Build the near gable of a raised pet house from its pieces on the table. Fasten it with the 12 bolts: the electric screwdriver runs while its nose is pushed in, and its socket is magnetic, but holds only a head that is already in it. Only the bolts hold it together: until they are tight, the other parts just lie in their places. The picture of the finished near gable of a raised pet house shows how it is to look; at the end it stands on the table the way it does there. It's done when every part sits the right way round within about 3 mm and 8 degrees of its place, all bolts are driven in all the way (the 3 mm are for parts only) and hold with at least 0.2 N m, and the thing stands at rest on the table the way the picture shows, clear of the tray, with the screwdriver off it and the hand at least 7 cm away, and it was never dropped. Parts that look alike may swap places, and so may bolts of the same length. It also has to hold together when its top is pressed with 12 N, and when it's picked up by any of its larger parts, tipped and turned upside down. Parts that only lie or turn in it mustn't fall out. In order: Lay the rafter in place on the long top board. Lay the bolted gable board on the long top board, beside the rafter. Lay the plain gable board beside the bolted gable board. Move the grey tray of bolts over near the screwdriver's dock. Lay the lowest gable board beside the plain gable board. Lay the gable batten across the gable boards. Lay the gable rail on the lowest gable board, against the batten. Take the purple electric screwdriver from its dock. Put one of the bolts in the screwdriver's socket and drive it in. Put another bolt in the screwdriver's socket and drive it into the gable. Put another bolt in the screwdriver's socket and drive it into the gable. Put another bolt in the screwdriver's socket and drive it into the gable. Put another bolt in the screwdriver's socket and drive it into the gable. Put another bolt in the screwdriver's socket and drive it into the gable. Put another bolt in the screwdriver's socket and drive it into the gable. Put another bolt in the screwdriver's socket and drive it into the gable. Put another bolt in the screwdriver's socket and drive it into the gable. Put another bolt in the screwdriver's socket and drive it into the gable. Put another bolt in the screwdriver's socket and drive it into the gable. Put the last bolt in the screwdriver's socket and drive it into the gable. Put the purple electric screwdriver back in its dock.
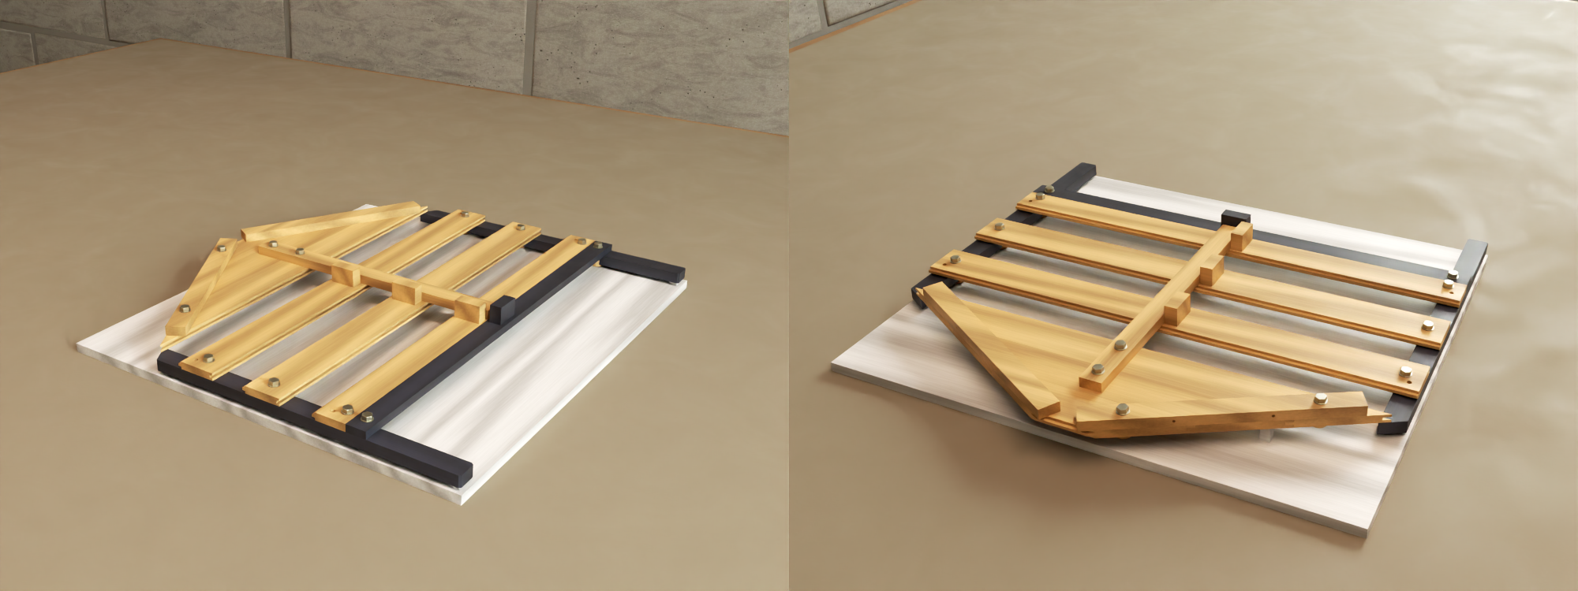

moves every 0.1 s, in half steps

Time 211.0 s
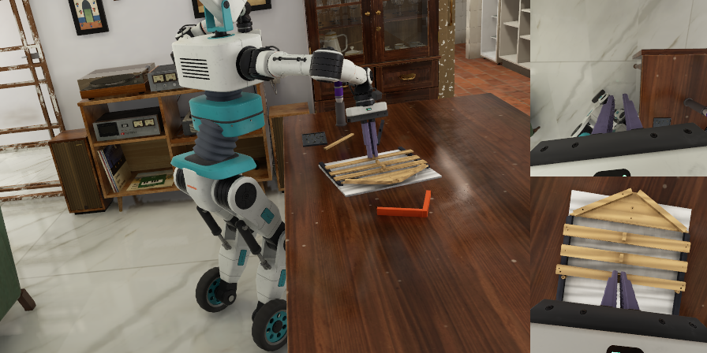C522 R570657655505597477402500481007e533566609 L469600816500600500599500511020e401558838

R500506500
R500504500
R499504502
R499504502
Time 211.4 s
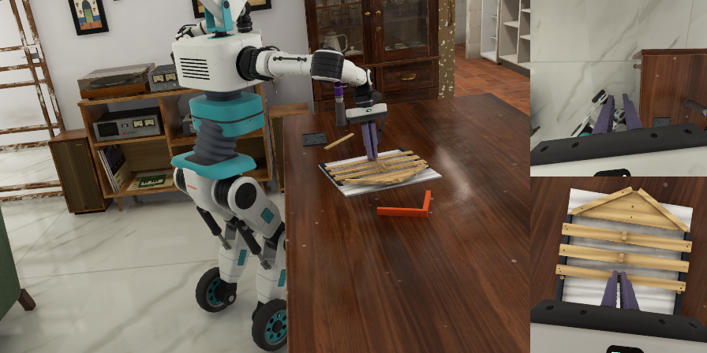C522 R570658655505597477402500480007e533566609 L469600816500600500599500511020e401558838

R499506502
R497506500
R500500500
hold
R500500500
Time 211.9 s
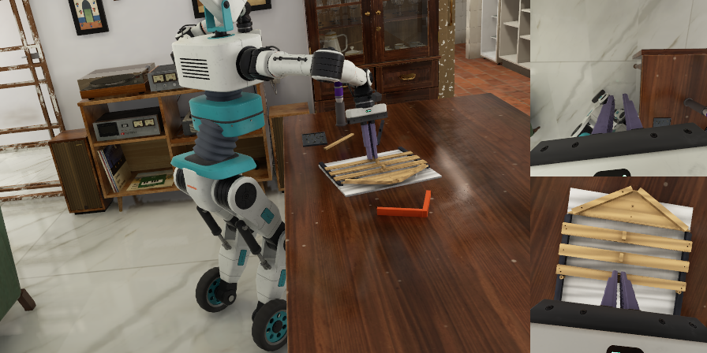C522 R570658655505597477402500481007e533566609 L469600816500600500599500511020e401558838

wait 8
R500498500
R500496500
R500496500500498500500
R501500498
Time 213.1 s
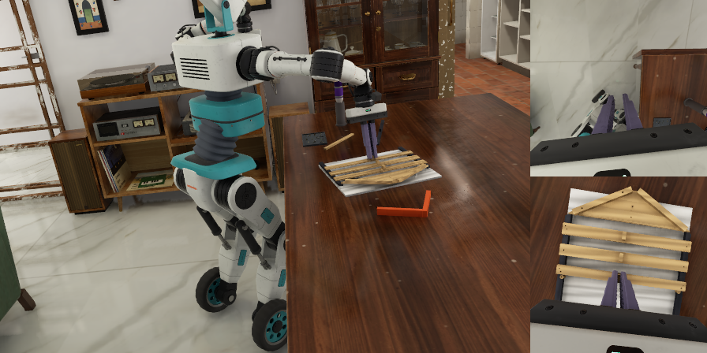C522 R570657655505597477402500480007e533566609 L469600816500600500599500511020e401558838

R501504498
R500506500
R500506500
R500506500
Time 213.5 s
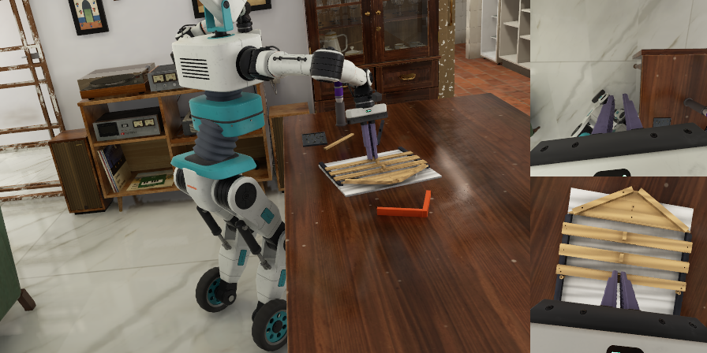C522 R570658655505597477402500480007e533566609 L469600816500600500599500511020e401558838

R500500500
hold
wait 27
R500500500500500500515
R500500500500500500513
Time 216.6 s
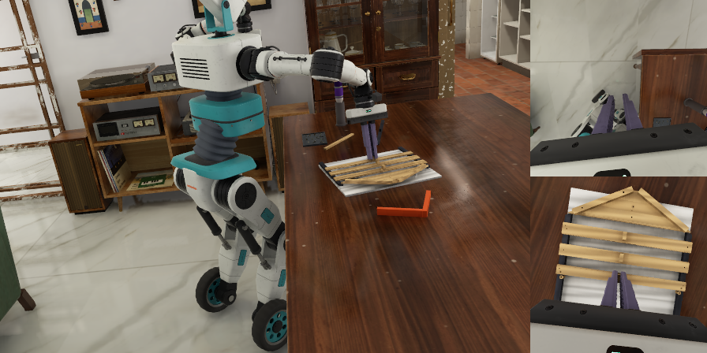C522 R570658655505597477402500480007e533566609 L469600816500600500599500511020e401558838

hold
hold
R499496502
R499480504
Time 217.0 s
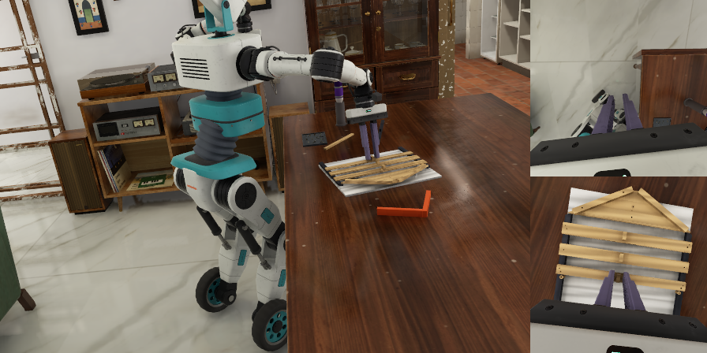C522 R570658655505597477402500480020e533566609 L469600816500600500599500511020e401558838

R498460506
R499444507502496501500
R501440514502490501511
R504456539506470502500
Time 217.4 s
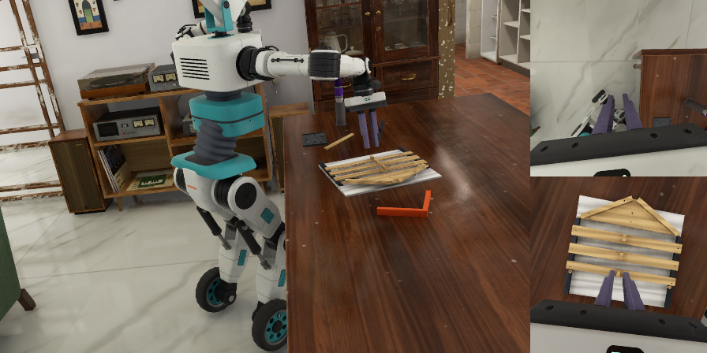C522 R570647657506597478403500476020e531565608 L469600816500600500599500511020e401558838

R505476566510448503500
R507492583512436507500
R506500590512430510500
R502502592512426510500
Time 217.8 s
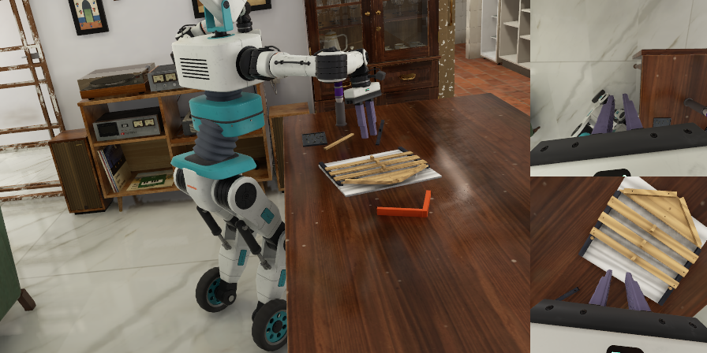C522 R571644674508599490423499436031e538568612 L469600816500600500599500511020e401558838

R496502587510426510500
R490502585508426509500
R483502584505426509500
R474502582504426508500
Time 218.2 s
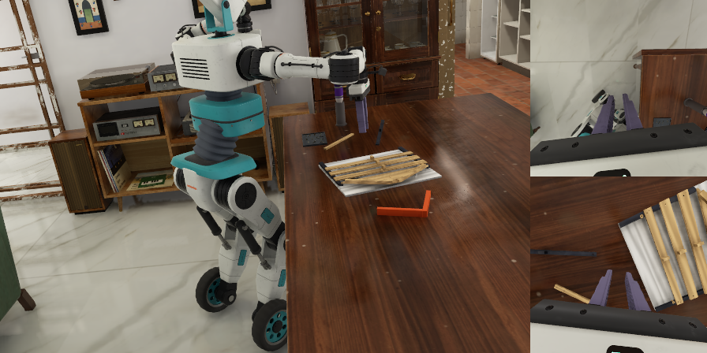C522 R569644693503600498470499405031e548573622 L469600816500600501599500511020e401558838

R466500580502424507500e541516557
R458500577502424504500
R452502572500426503500
R450502571500426500500e534516566
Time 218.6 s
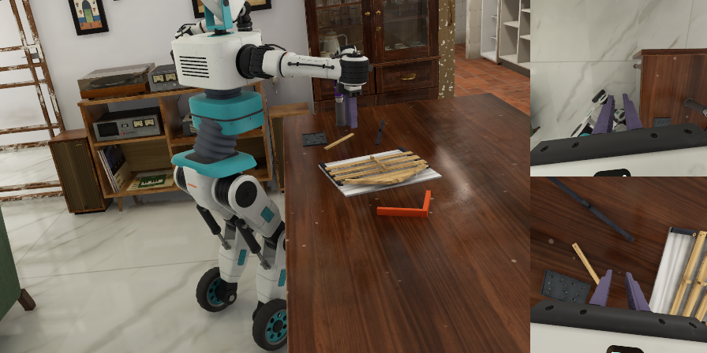C522 R560644710499600499527500404031e556577636 L469601816499600500599500511020e401557838

R453500570501426498500
R458504561502436501500
R467516548500450503500
R480526528500470500500
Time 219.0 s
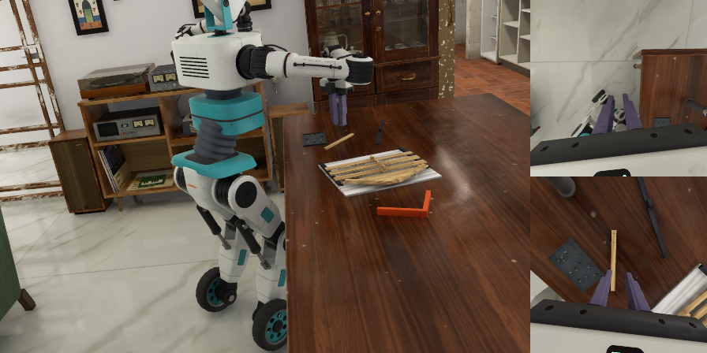C522 R551646724499600499569500428031e562580650 L469600816500600500599500511020e401558838

R491530511
R496518502502498501500
R500506500
hold
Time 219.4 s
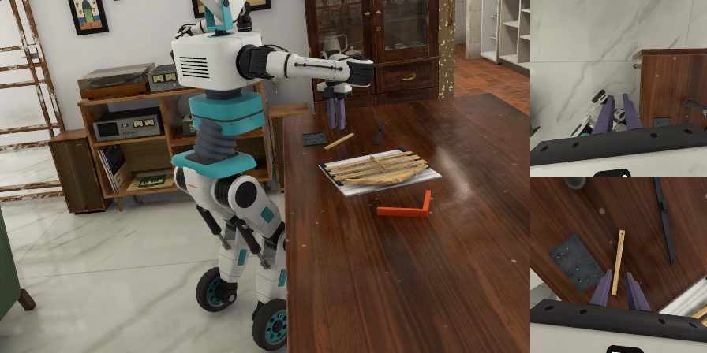C522 R550650725499600499573500432031e562582651 L469600816500600500599500511020e401558838

hold
hold
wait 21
R500506500
R497524500501498498500
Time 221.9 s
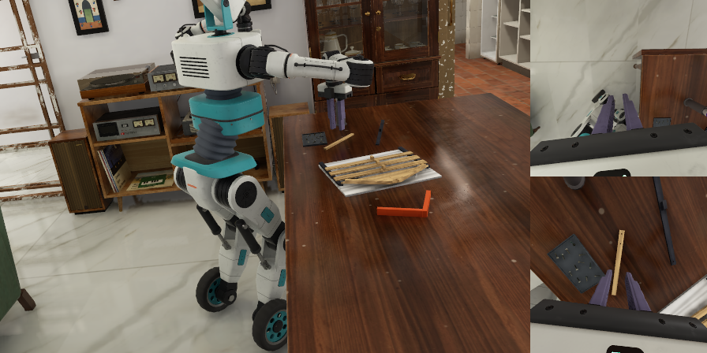C522 R550651725500600500573500432031e562582651 L469600816500600500599500511020e401558838

R494542501
R494548501
R496544502500498500500
R499536502
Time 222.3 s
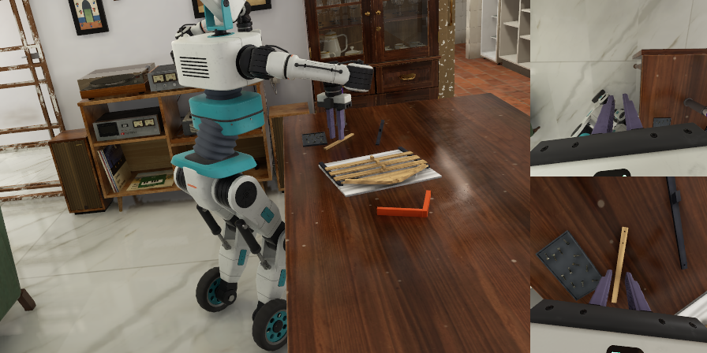C522 R549661725500600500574500433031e561586652 L469600816500600500599500511020e401558838

R499526502
hold
hold
R500500500
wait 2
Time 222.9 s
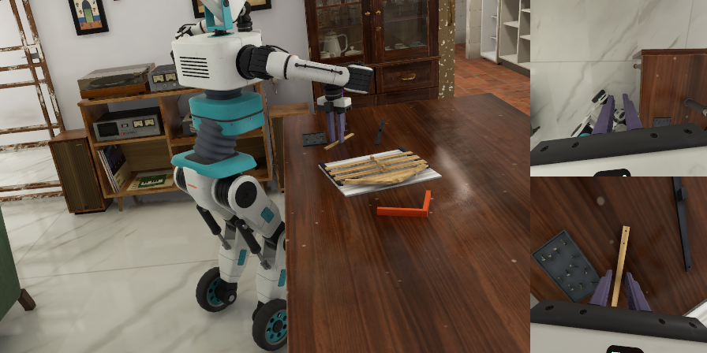C522 R549663725500600500574500433031e561587652 L469600816500600500599500511020e401558838

R500502500
R500504500
R502506501
R502506501
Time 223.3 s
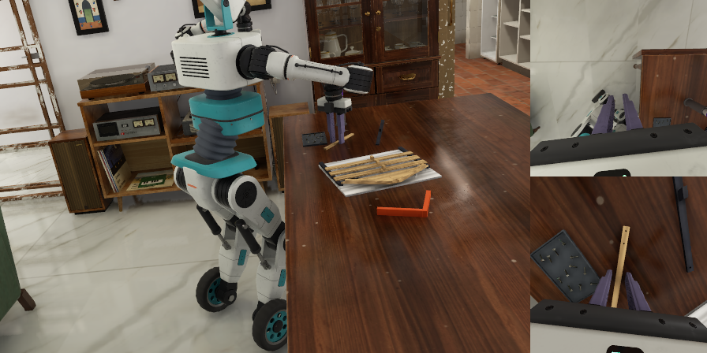C522 R549664725500600500574500433031e561588652 L469600816500600500599500511020e401558838

R500506500
R501504498
R500500500
hold
R500500500
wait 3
R501500498500500500469
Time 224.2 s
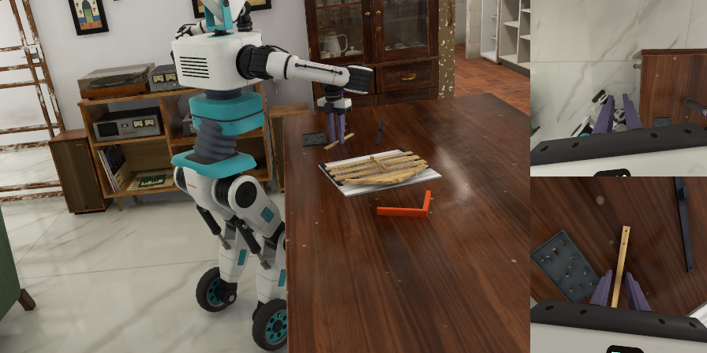C522 R549664726500600500574500433031e561588652 L469600816500600500599500511020e401558838

hold
hold
hold
hold
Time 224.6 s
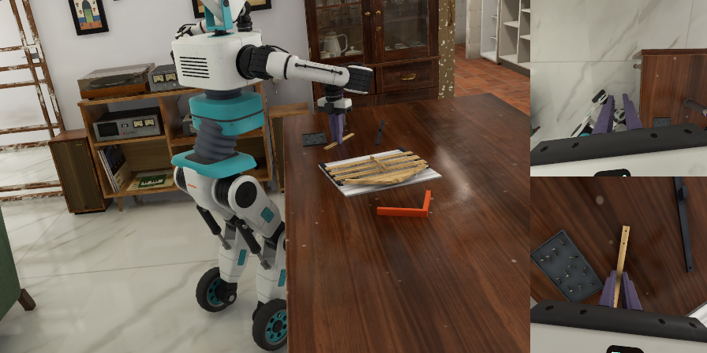C522 R549664725500600500574500433013e561588652 L469600816500600500599500511020e401558838

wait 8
R500498500
R500478500
R498456499500502500500
R503446493500506500500
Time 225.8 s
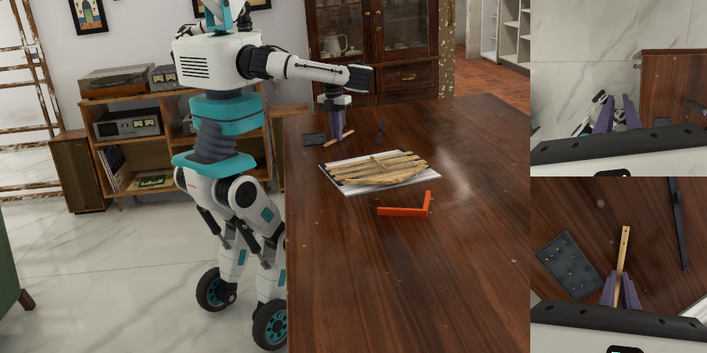C522 R549660725500600500574500432013e561586651 L469600816500600500599500511020e401558838

R511448483500514500500
R528462459499534502500
R543476434499554502500
R554486418499568502500
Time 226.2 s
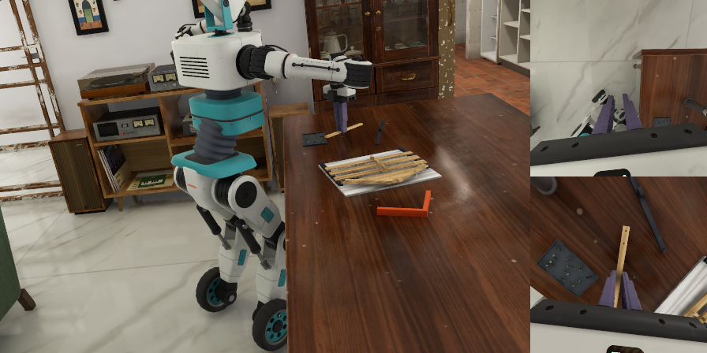C522 R555651716500600500555500416013e559581641 L469600816500600500599500511020e401558838

R556492409500572500500
R556494406500574500500
R551492405498574499500
R544494404497574500500
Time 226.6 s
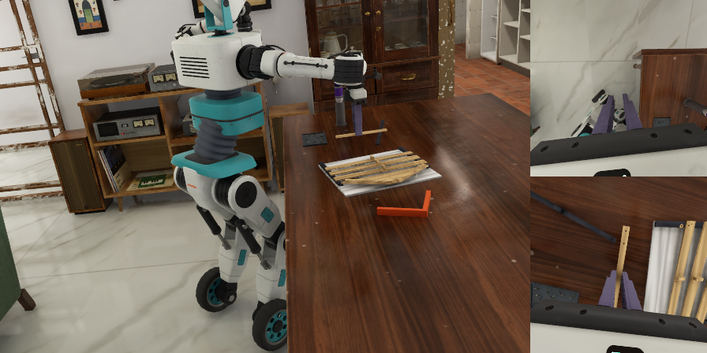C522 R567649696499600501501501400013e549573623 L469600816500600500599500511020e401558838

R535496403499572502500
R524496401500572500500
R515496399498572499500
R506496397498572499500e429464450
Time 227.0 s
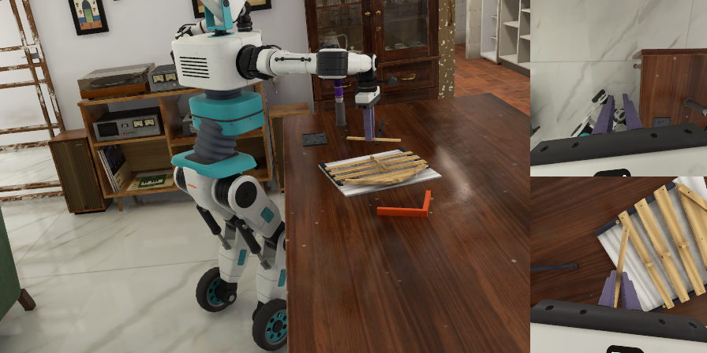C522 R572648674499600501448500415013e536564611 L469600816500600500599500511020e401558838

R498494395500572500500
R493492394500570500500
R491492394499570502500e426468468
R492500406499564502500
